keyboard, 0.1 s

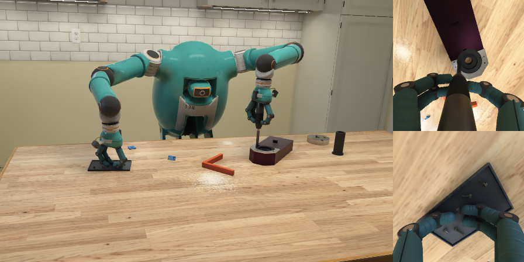R -286 524 1306, -1 99 14, -86 -8 51, 11, tips 0 -14 129, 12 13 130, -12 13 131. L 258 382 1453, -3 100 0, 56 1 -83, 21, tips 0 21 129, 12 -18 130, -12 -17 130. Base. Camera 527, 1 28 96, 100 -4 0

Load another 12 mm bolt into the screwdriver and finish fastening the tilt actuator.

R> x4 thumb 0 2 -2 index 0 -2 0 middle 0 -2 -1 L> x15
